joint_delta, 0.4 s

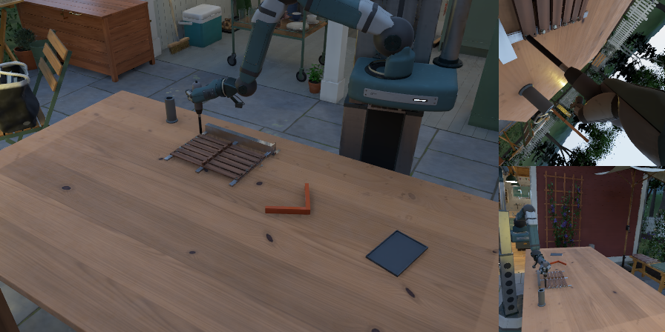R joints 88 62 101 -62 -90, 55 -682 165, -57 -81 -16, 82 -55 -13, 0, tips 35 63 103, 20 37 69, 6 35 70. Torso joints 711. Base. Camera 1469 41 880, -79 -28 -55, -32 95 -1

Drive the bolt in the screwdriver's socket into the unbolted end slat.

R502502496501502500t500502499i500510490m500508484
